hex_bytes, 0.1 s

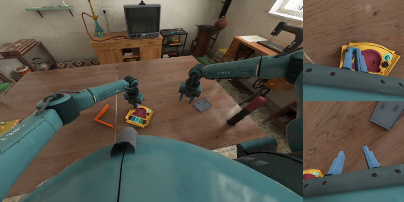R 214 491 405, 0 100 -1, 93 0 -36, 48. L -106 555 408, 0 100 1, 93 0 -36, 8. Base. Camera 579, 0 77 63, 100 0 0

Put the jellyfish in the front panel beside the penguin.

8008008008008008009077FF8017D0800800800EB3800800800
